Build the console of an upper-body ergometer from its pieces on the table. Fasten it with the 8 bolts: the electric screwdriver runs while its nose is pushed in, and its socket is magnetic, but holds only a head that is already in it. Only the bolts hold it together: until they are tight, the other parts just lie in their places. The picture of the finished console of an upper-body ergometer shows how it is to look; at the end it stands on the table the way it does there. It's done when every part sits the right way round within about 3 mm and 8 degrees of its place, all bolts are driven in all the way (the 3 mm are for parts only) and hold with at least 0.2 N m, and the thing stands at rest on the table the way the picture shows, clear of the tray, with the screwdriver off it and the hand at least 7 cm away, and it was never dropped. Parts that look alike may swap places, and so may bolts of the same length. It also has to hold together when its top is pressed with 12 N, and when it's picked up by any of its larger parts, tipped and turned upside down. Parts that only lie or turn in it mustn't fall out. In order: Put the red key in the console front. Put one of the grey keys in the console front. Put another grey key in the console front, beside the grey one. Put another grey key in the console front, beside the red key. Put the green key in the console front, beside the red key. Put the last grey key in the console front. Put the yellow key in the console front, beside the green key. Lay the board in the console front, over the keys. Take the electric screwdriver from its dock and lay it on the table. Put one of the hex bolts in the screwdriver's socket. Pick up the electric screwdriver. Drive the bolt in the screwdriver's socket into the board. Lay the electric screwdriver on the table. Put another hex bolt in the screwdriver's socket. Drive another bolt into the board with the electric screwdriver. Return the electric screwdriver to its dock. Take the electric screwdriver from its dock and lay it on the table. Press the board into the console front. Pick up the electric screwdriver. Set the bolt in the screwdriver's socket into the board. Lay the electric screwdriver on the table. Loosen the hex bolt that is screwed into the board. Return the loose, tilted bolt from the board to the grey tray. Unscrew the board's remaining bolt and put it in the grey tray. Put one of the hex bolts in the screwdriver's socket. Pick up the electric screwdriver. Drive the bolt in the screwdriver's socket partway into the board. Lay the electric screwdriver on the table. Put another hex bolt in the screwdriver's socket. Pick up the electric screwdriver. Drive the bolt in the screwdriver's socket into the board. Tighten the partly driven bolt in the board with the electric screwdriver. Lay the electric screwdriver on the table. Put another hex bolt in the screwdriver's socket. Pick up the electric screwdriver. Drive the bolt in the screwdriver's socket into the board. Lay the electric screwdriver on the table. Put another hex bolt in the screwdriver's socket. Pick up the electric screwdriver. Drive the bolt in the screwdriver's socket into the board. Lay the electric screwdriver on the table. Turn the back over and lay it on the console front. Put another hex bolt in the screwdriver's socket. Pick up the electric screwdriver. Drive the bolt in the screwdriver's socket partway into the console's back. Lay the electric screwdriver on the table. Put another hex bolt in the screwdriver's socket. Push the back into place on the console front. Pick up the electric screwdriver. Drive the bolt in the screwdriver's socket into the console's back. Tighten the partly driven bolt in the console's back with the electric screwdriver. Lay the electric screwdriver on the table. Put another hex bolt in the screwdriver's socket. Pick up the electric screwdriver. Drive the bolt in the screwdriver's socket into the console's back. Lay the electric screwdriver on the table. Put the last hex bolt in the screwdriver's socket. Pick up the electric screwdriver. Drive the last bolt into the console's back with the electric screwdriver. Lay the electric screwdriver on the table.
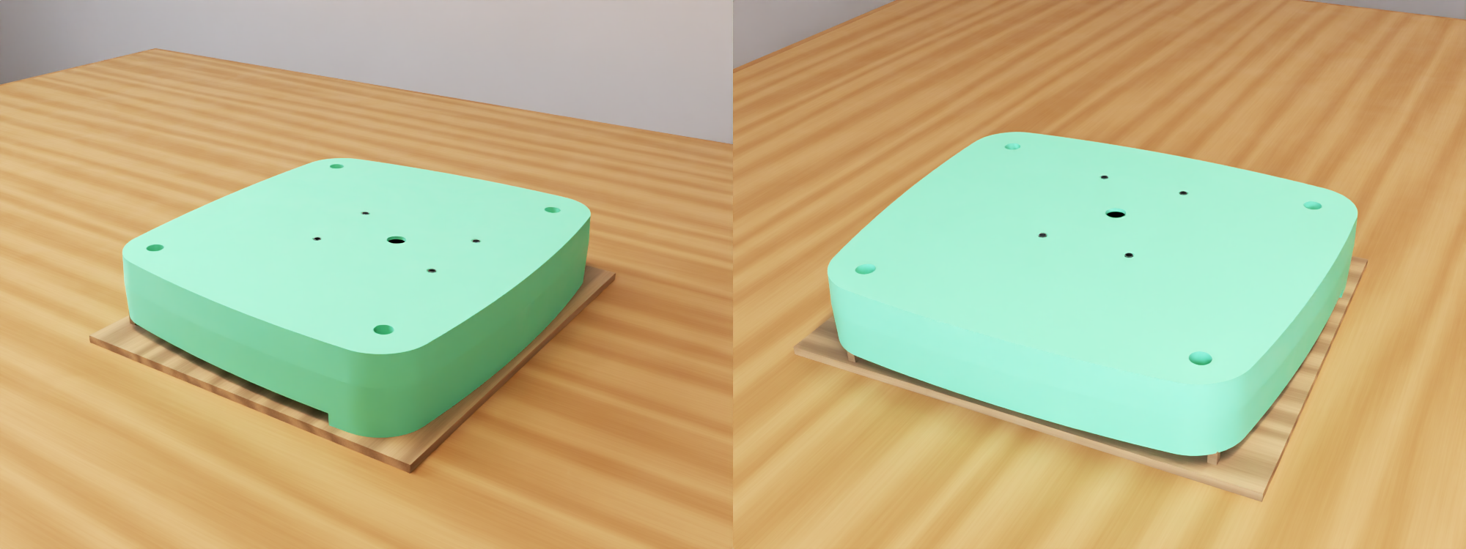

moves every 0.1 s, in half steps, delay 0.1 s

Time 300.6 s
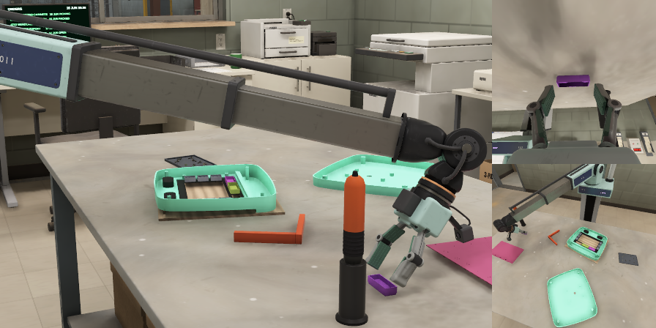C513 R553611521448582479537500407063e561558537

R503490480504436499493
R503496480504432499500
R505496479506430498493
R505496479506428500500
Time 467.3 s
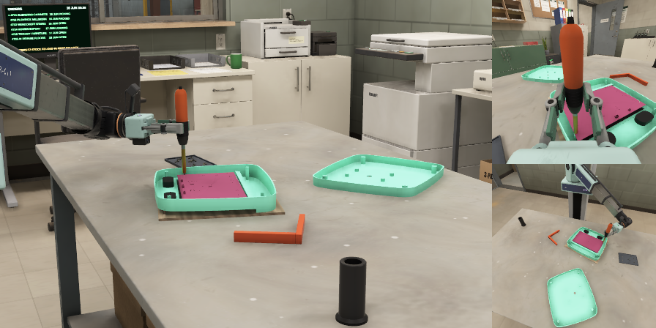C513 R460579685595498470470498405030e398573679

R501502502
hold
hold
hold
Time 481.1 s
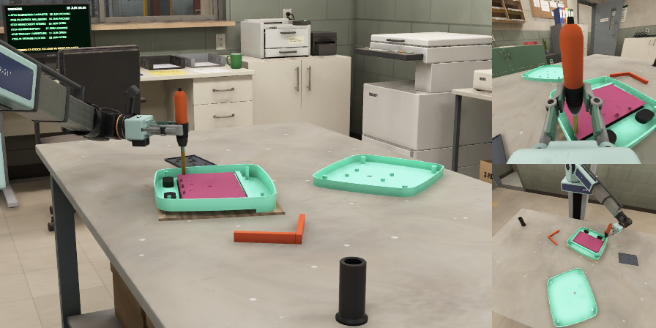C513 R459580685595498470470499405030e397573679

hold
hold
hold
hold
R500506500
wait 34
R501502502
R501480502
R501452502
R500438500501500502500
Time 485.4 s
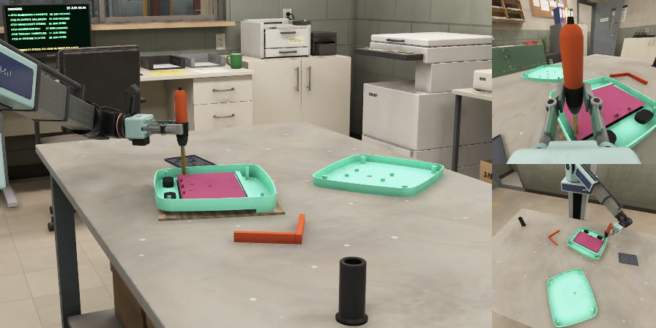C513 R459579685595498470470498405030e398573680

R497438499503500501500
R490460502510500509500
R478484504521500520500
R464508506534502532500
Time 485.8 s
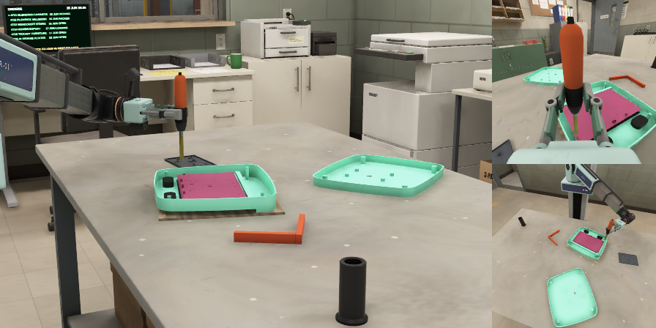C513 R459571685595501470470500405030e397563679

R455530507541506540500
R449542507546508546500
R447546508547510548500
R445546508547514548500
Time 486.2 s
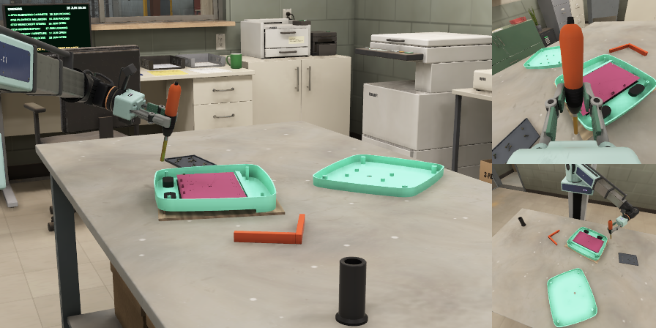C513 R451576687590533471465516408030e393553679

R443548509545516549500
R443548509543518550500
R443548509541522550500
R446546510539524551500
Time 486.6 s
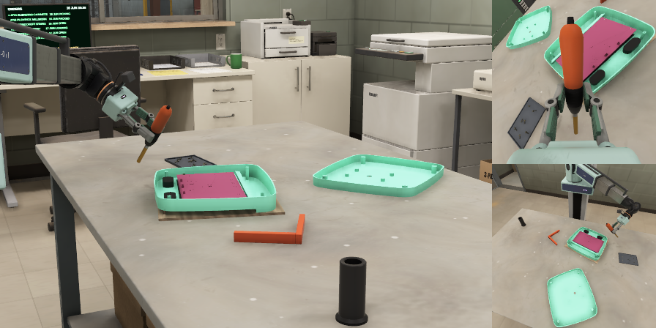C513 R442584688575561475452526416030e392544678

R446546510537526552500
R448546510536526553500
R447546508533528552500
R445546508531530552500
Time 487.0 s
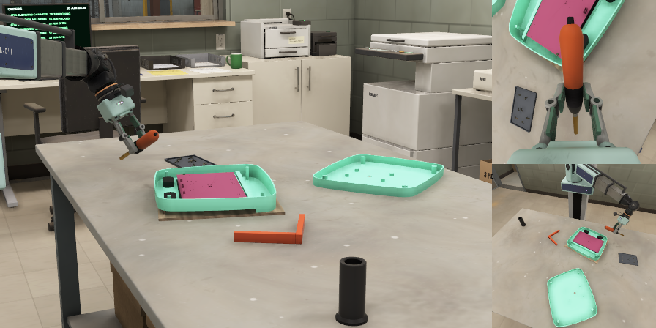C513 R432593689549585483432526431030e397539675

R443546509527532554500
R448546510525530553500
R454546509519528548500
R468546506515520537500
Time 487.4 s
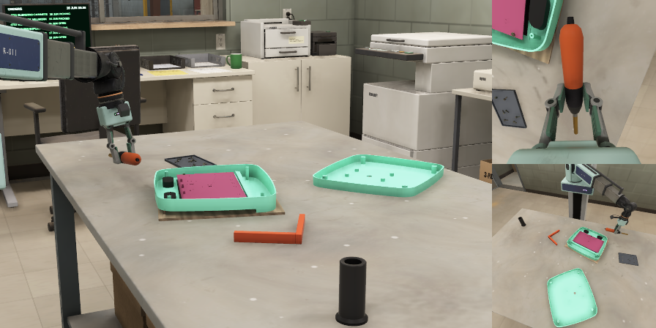C513 R421603691514599494413509451030e403540672

R482546503509514522500
R491546499504506511500
R497546497
R497536497
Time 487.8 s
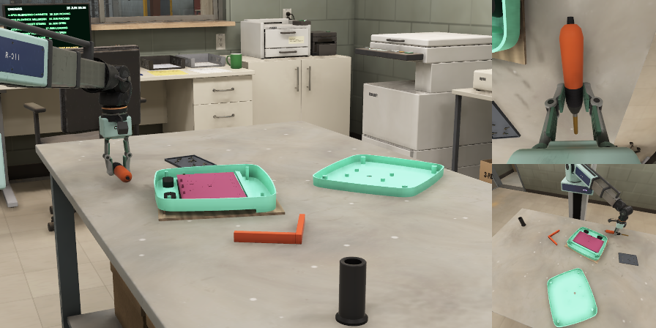C513 R417611692500600498409499458030e408546670

R499524498
R499512498
R500504500
R500502500
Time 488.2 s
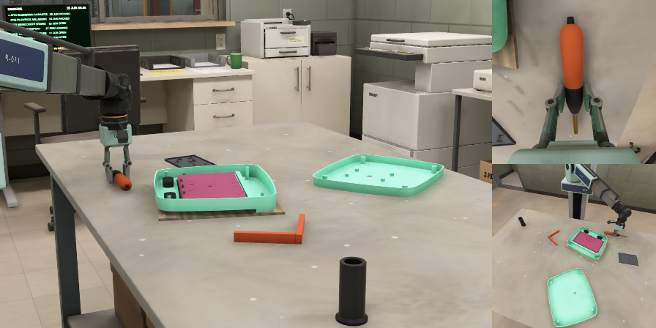C513 R417615692499600499409499458030e408550670

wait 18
R500504500498500501515
hold
hold
hold
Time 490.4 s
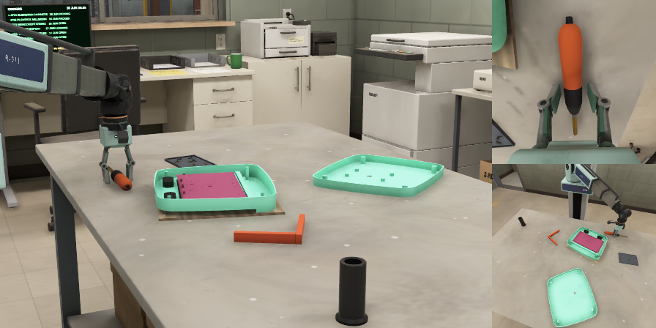C513 R417616692499600498409498458047e408551670

R500488500
R500472500
R505454507500496500500
R512442519500486500500
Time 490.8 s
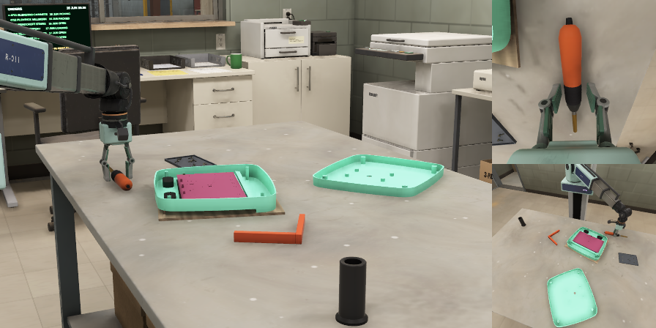C513 R417613692499600498409498458045e408549670

R528450543500470500493
R543468571500450500500
R555488592500438500491
R563498600500430500500
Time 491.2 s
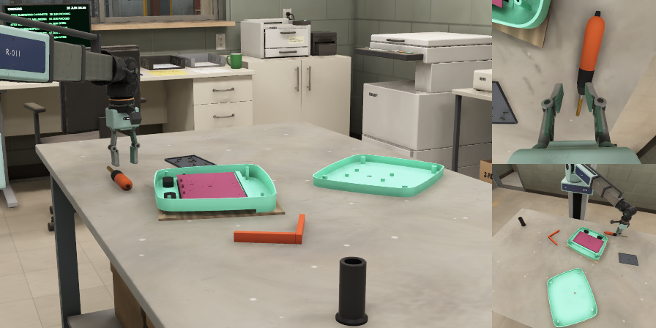C513 R422605700499600498419498441032e412542676

R565504601500428500494
R567504600500428500500
R565504601498428501495
R563502602500428500500
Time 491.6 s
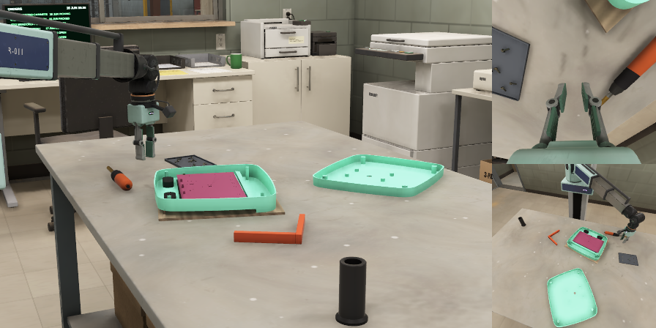C513 R433606718500600498451498413022e422543694

R561500601500428500495
R562500598500428500500
R565500599499428498495
R565500601500428500500
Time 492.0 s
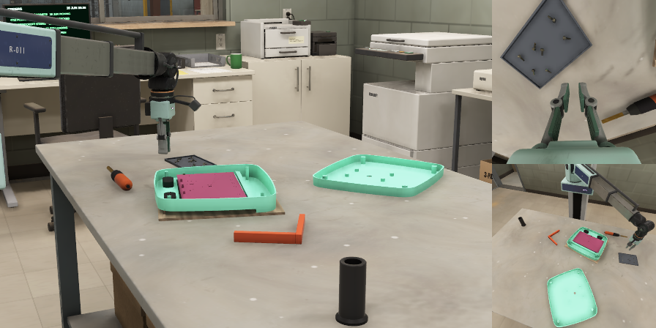C513 R443606736501600498493498400012e432543711

R561504596500432500500
R552514583500442500497
R537526561500458500500
R521534537500476500500
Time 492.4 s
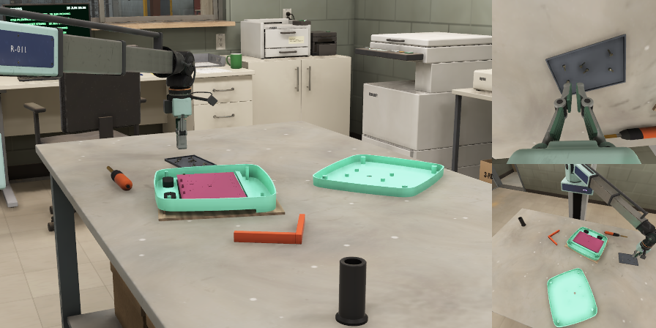C513 R453607753501600499531498405007e442544728

R509532518500488500500
hold
R501508502
hold
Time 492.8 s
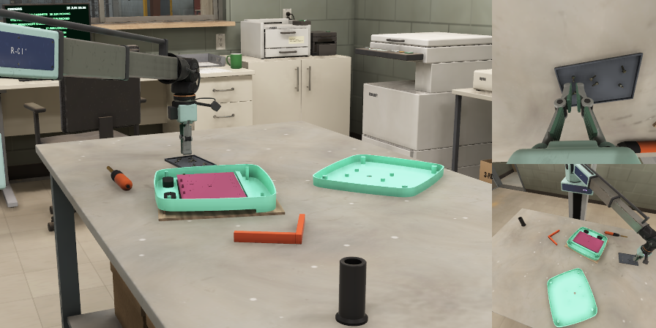C513 R454612756501600499539498408007e445549733

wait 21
R501508502500504500500
R501518502500506500500
R501524502
R501522502
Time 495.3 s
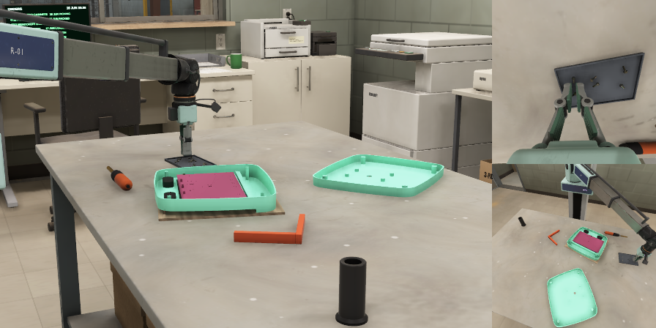C513 R454613756501600499537498407007e445550733

R500514500
hold
R500502500
R500502500500502500495
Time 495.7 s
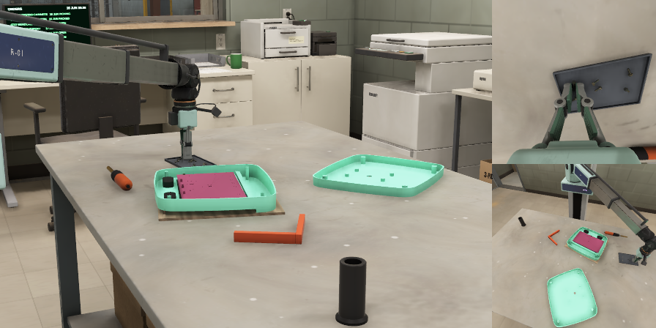C513 R454616757501600499536498407007e445553734

hold
hold
hold
hold
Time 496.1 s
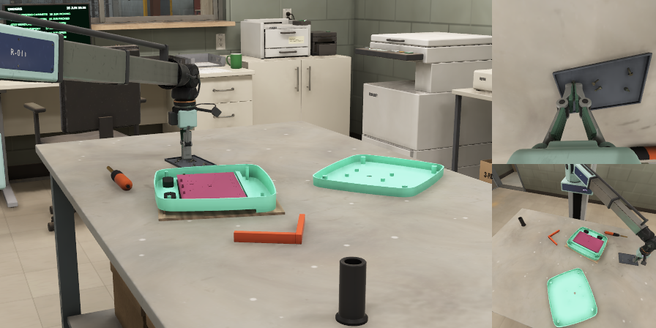C513 R454616757501600499535499406002e445553734

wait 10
R500498500
R500484500
R498468501
R487460494498510505500
R471464486494522511500
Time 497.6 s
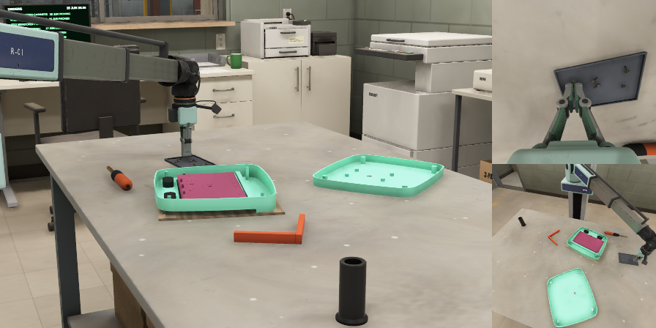C513 R454613757501600499535498406002e445551734

R452478476489538517500
R436488467485550523500
R425496463485558527500
R423500461484560530500
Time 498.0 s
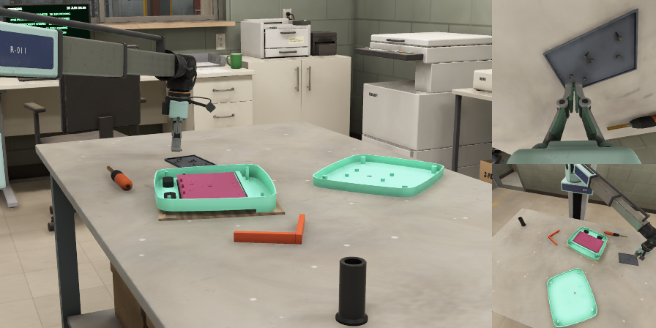C513 R447609753492600494517496402002e443547732

R421500462484560530500
R421500462482560531500
R419498463481560529500
R419498463481560529500
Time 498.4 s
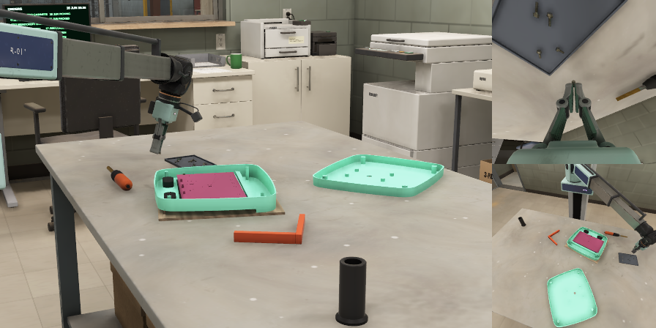C513 R432609745470595491479484404002e441548727

R421500462483560528500
R425500461484560530500
R426498460484560530500
R427496462484560530500
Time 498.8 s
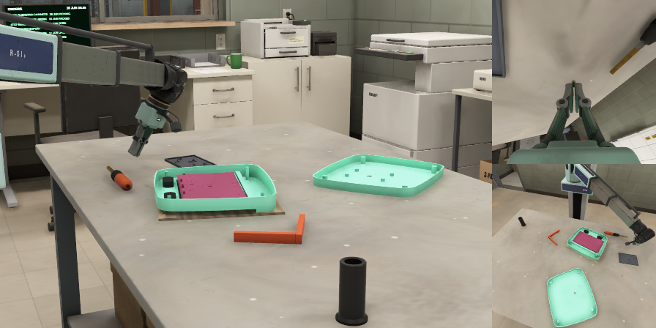C513 R418609738451587495451468419002e437552719

R428496464484560530500
R430500465485558527500
R445508468487546522500
R461516472491532516500
